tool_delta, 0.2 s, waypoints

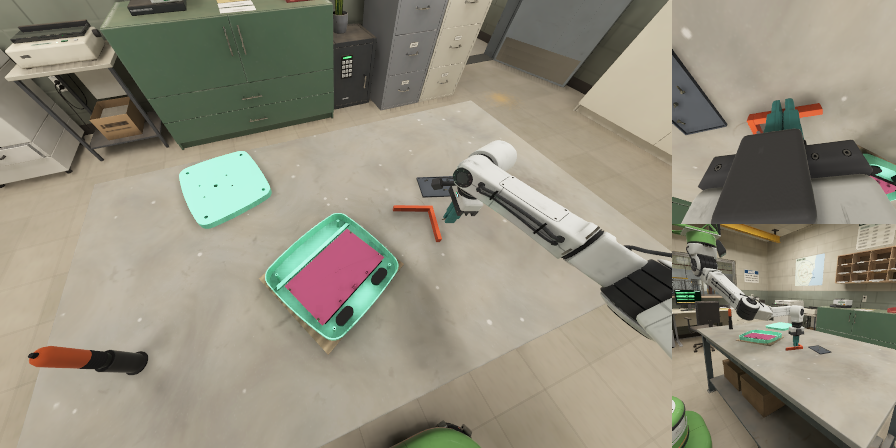R 354 578 412, -1 100 0, -1 0 -100, 6. Base. Head -20 56. Camera 1389, 0 83 56, 100 0 0

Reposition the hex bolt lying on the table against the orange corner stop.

R500500505500500500494
